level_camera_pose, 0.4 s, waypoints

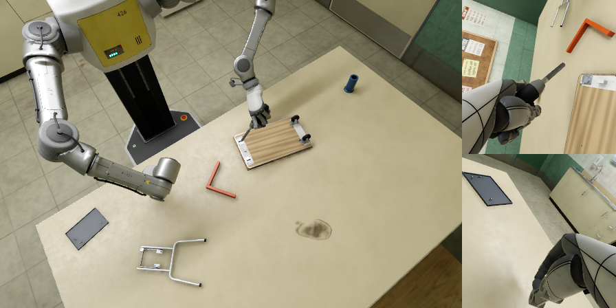R -351 1073 436, 5 100 1, -92 5 39, 0, tips 19 45 123, 20 57 124, 7 47 74, -11 44 66. L 100 967 673, 58 81 -14, 12 9 99, 0, tips 25 -82 120, 25 -82 98, 6 -50 85, -12 -38 75. Base. Camera 1894, -4 88 47, 100 5 0
R412768359505600501408505539000t500500500i500500500m500500500r500500500 L525742418558581486512509599000t500500500i500500500m500500500r500500500 B500500500

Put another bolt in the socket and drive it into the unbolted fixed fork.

R432768371506600502432503573000t499502499i500499499 L506752411537590476514520597000t504487489i500505499m500501496r500497495
